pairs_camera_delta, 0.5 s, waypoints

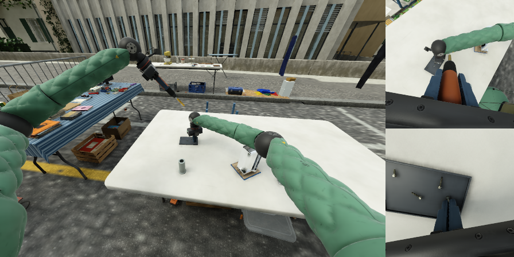R 15 96 1029, 0 82 57, 92 -22 32, 2. L -144 -222 672, 58 54 60, 30 54 -78, 30. Base. Camera 676, 0 -83 -56

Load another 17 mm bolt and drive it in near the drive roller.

R: position x=+0 y=-24 z=-16 rotation rx=+0.0 ry=-0.5 rz=-0.1 grip=-2 | L: position x=+0 y=-1 z=+0 rotation rx=+0.1 ry=+0.1 rz=-0.2 grip=-30 | base forward=+0 left=+0 turn_left=+0.0
